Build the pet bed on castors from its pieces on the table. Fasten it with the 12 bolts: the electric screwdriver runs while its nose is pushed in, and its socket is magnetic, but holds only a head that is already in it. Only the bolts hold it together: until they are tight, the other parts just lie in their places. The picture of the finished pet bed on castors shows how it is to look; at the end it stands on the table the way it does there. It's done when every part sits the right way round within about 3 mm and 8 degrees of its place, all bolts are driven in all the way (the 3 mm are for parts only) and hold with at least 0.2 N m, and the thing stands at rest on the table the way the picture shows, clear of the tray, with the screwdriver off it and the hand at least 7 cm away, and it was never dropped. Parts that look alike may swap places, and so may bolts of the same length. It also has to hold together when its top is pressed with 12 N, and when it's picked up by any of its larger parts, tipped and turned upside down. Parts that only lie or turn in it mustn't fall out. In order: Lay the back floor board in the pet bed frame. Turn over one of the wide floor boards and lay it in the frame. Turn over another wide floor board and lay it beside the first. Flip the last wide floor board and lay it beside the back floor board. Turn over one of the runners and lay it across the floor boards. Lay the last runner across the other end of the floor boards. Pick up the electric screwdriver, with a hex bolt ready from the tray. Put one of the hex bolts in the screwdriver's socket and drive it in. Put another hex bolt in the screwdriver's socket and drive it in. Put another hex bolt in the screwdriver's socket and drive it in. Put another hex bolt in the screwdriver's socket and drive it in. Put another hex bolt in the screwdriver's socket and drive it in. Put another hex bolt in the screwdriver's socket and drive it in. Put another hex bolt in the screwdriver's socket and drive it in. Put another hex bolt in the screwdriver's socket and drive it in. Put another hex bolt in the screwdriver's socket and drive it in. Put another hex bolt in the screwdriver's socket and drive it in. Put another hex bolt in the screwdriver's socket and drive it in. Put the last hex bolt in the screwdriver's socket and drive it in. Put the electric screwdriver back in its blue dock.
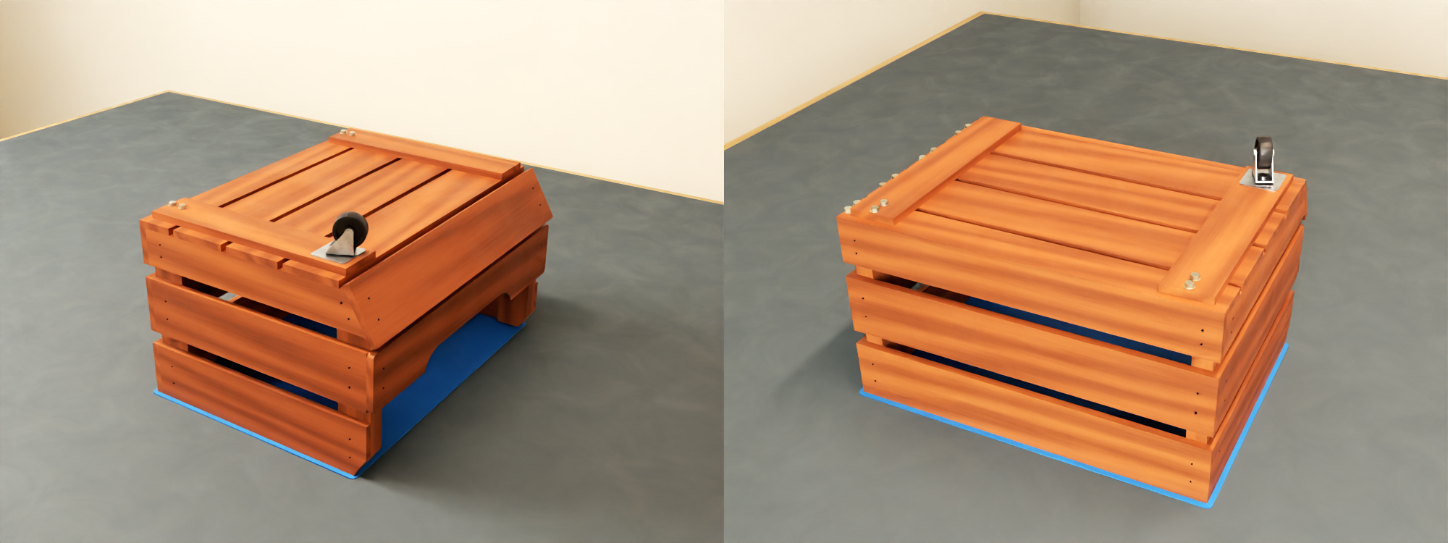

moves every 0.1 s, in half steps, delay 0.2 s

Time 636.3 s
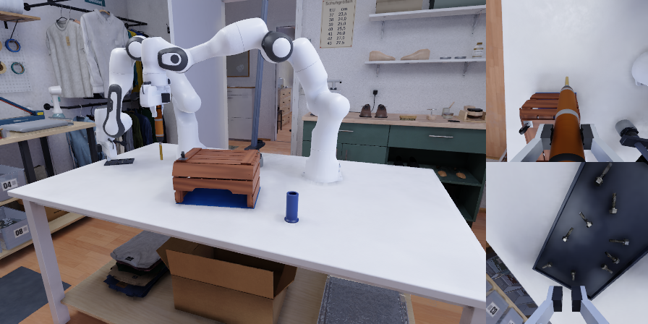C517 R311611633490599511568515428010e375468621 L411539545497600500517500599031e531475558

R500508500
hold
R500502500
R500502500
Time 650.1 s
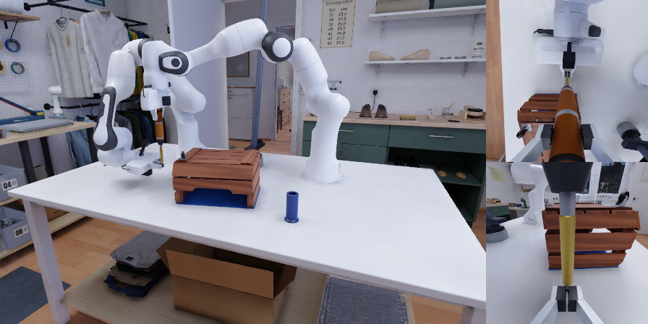C517 R411592545597510478478500403002e384476593 L411543545497600500517500599031e531475557

L504508500
hold
R498498500500500498500 L502504502
L500500500
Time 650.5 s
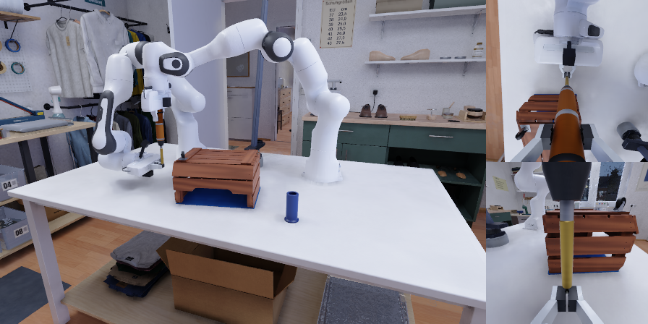C517 R412592545597504478478500402002e382478592 L412544545497600500517500599031e532474557

L500498500
L498498500
hold
L500498502
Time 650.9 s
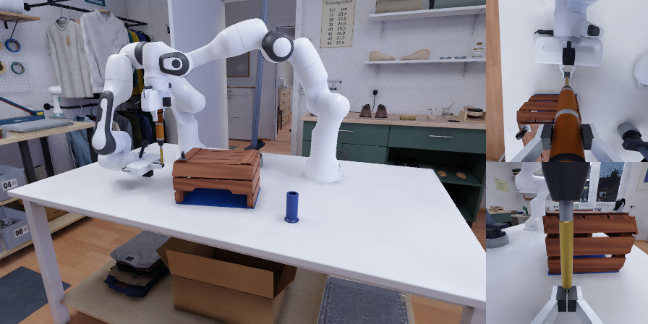C517 R412592545597504478478500402002e382478592 L412543545497600500517500599031e531475557

hold
hold
L500498500
hold
